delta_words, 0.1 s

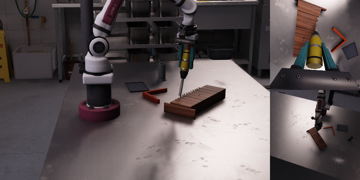R 212 439 1727, -2 100 8, -89 -5 46, 37. Camera 621, 0 30 95, 100 1 0

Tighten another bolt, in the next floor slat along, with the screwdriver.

R left 9 up 10 near 10 tipaway 6 tipright 4 close 10
